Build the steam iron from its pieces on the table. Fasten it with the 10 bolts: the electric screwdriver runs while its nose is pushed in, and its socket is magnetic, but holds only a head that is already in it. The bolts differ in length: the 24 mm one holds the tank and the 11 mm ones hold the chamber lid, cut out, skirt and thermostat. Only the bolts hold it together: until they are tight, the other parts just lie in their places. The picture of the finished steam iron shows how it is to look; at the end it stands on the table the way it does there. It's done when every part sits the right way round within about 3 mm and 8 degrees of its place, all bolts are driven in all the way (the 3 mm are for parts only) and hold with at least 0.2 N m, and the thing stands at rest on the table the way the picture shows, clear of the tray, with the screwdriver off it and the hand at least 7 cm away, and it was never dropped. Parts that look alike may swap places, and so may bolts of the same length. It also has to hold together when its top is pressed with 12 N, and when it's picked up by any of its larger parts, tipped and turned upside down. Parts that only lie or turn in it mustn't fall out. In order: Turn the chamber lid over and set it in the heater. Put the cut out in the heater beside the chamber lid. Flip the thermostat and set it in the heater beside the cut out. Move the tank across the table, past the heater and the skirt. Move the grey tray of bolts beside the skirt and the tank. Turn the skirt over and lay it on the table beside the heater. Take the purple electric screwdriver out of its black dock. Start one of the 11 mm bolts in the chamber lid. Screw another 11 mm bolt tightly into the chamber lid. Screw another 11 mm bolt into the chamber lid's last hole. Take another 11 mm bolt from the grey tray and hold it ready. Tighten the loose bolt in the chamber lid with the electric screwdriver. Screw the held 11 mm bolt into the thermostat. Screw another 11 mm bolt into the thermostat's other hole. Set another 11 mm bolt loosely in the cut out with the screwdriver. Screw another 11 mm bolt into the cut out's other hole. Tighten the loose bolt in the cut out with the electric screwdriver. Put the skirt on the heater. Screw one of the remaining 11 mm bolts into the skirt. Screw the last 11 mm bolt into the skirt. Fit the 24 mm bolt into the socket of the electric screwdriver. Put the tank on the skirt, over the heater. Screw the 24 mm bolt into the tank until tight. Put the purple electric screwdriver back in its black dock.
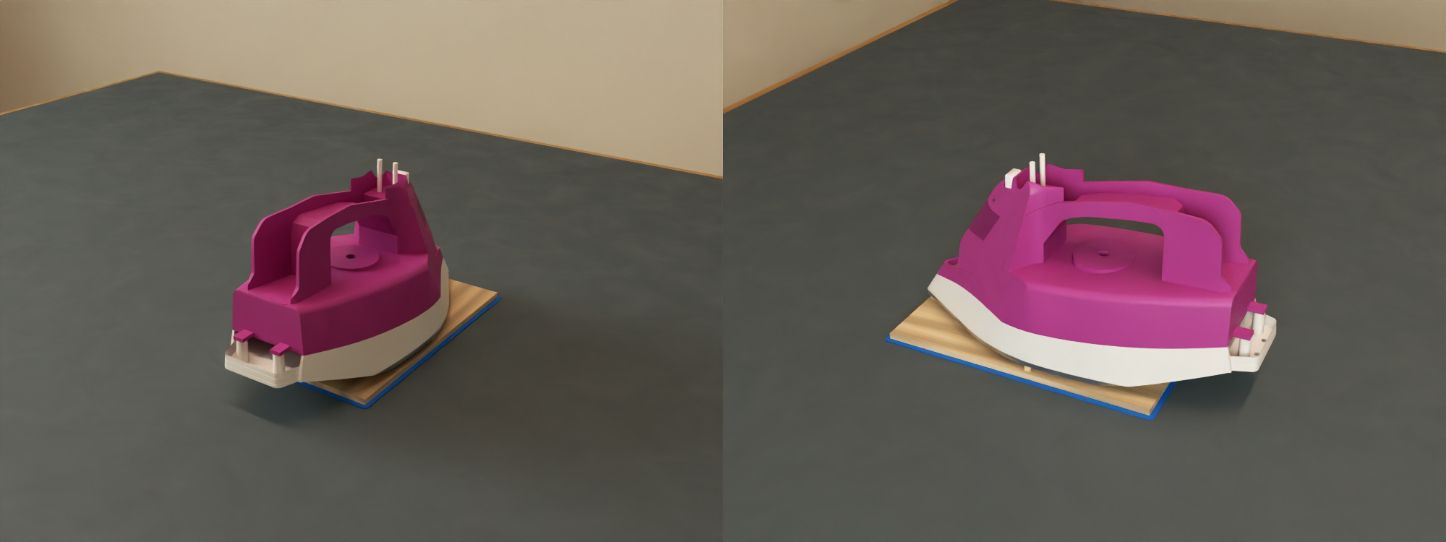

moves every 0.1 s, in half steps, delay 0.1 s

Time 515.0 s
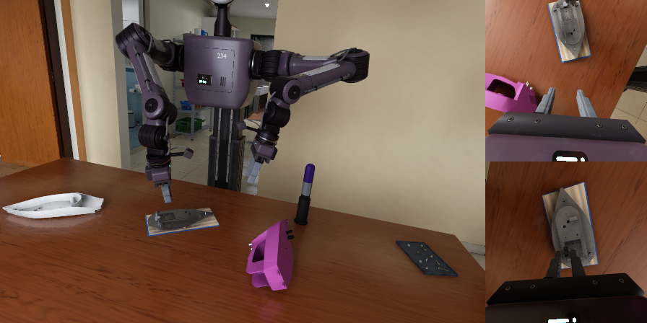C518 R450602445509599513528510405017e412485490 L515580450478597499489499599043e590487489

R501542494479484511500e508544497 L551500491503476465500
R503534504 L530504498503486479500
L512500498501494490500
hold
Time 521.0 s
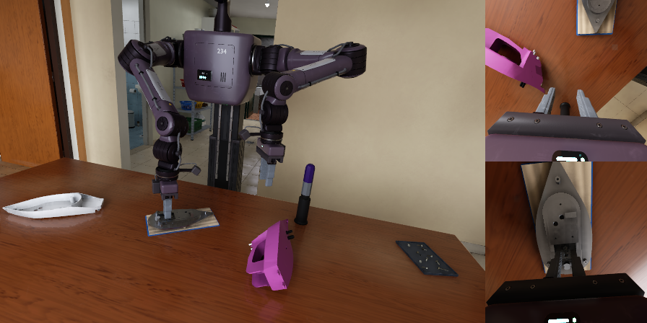C518 R450614443499600499537500407017e414497490 L525581448500600500473500596043e585484482

R498502502
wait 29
R498500502500500500514
hold
hold
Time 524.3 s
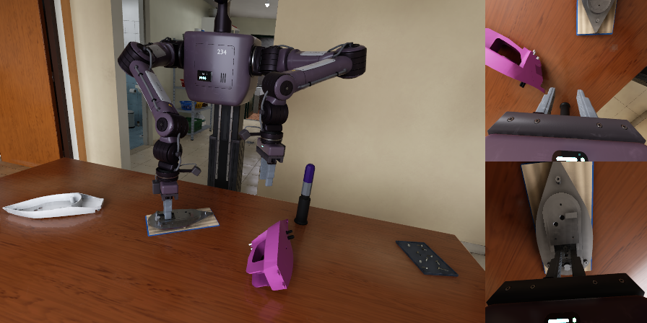C518 R450614443499600500537500407017e413498490 L525581448500600500473500596043e585484482

R498496502
R498492502500500500488
R498490502
hold
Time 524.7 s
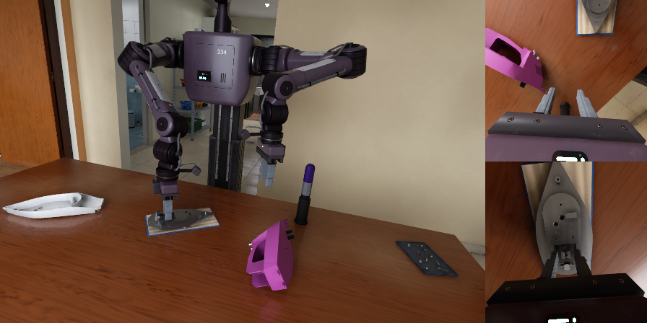C518 R450614443499600500537500407031e413498490 L526581448500600500473500596043e585484482

R498496502500500500509
R498498502
hold
hold
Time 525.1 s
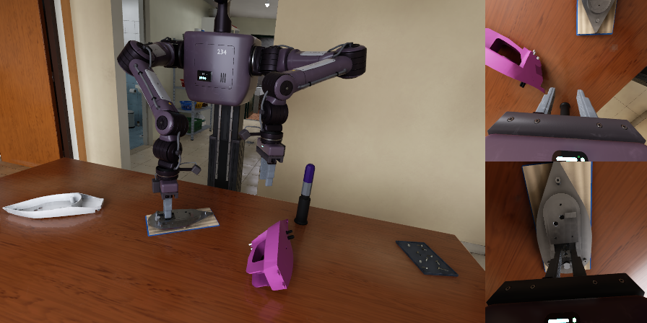C518 R450613443499600500537500407019e413497490 L525581448500600500473500596043e585484482

hold
hold
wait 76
R498490502
R498478502
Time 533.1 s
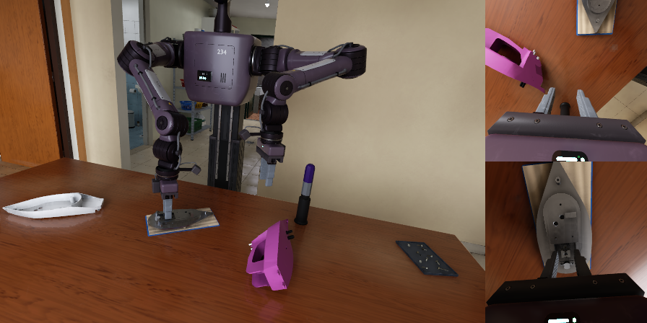C518 R450613443499600500537500407030e413497490 L525581448500600500473500596043e585484482

R499468504
R499462504
R498464502
R498470502
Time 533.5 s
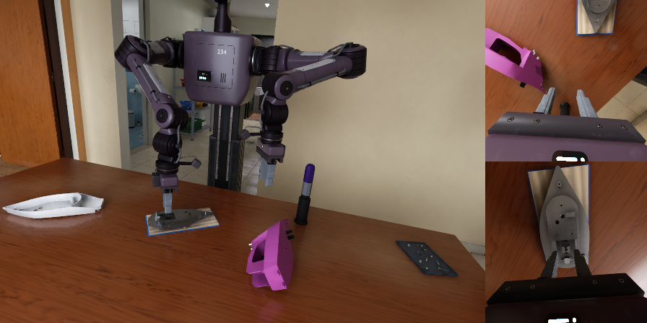C518 R450607443499600500537500407030e411493490 L525581448500600500473500596043e585484482

R499482504
hold
hold
R500498502
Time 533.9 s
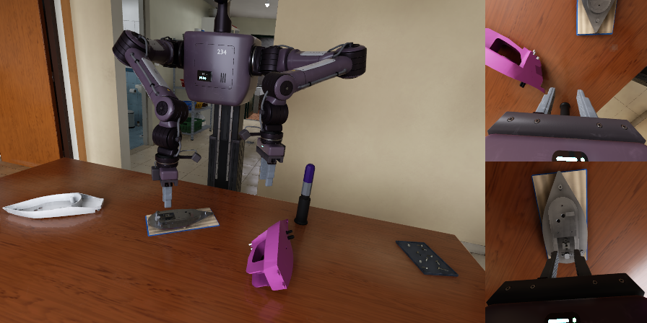C518 R449603443499600500537500407030e410490490 L525581448500600500473500596043e585484482

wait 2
B500494500
B500480500
B500465500
B500456500
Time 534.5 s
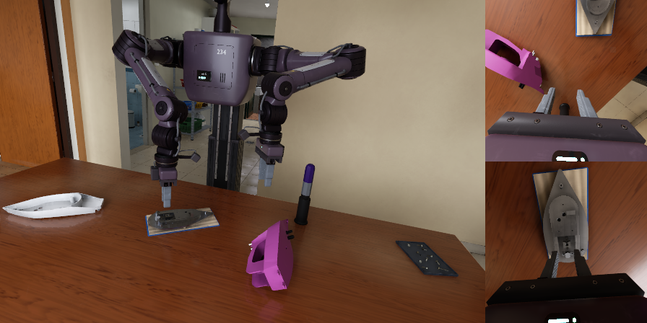C518 R448603443498600500537501407030e406490491 L524581448499600500473500596043e581484483

B500456500
B500465500
B500482500
hold
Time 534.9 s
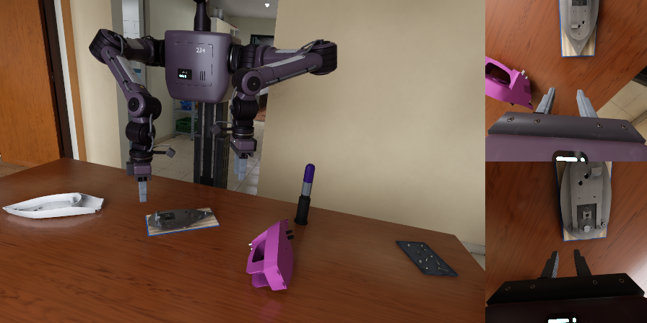C518 R427603449500600500537500407030e389490496 L503580454501600500474501596043e564484488

hold
hold
hold
hold
